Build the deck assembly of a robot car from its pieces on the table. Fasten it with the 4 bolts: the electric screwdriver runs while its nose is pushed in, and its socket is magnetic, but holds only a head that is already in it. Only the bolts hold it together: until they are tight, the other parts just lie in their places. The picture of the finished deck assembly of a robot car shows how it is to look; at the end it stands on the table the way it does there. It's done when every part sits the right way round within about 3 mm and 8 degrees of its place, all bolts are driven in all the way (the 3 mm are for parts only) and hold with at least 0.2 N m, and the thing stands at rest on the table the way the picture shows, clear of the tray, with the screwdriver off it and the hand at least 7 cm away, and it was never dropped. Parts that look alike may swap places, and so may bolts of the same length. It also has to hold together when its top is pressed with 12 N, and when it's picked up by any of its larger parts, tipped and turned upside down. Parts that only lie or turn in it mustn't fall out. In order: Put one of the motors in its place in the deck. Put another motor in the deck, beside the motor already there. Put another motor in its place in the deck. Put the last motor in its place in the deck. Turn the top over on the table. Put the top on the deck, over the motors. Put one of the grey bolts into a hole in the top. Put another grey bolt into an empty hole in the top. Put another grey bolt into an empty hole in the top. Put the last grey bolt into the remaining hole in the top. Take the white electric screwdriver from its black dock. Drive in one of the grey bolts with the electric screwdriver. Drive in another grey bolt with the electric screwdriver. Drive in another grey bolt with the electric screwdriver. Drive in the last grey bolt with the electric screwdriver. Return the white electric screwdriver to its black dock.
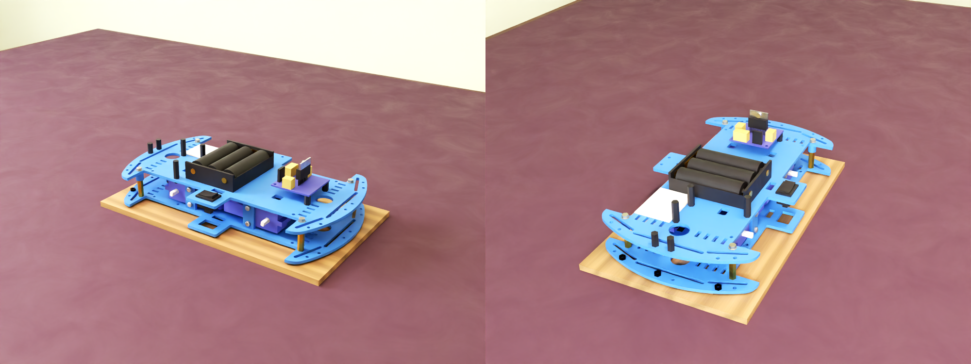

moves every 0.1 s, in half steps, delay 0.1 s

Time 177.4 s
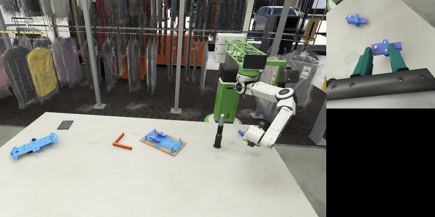C527 R642682499538568563583505445037e681613511

R500468500e498466499
R500462500e501458498
R500452500e499448498
R500448500e501446498
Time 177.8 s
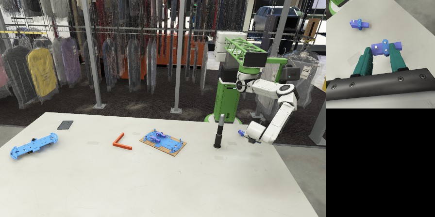C527 R642674499538568563583505445037e680605511

R500438500e501440498
R500432500e501432496
R500430500e501428496
R500426500e502426492
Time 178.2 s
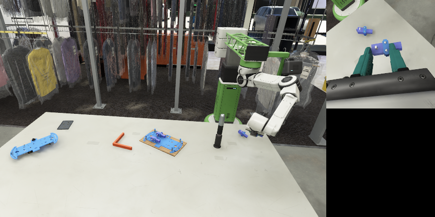C527 R642662499537568563583505445037e680591512

R500424500e505422491
R500424500e505420489
R499424502e507418485
R499424502e507418483
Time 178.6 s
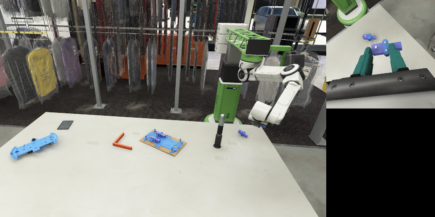C527 R642645499537568563583505445037e679576513

R500428500e508420480
R500432500e510422476
R500438500e510426474
R500444500e513430471
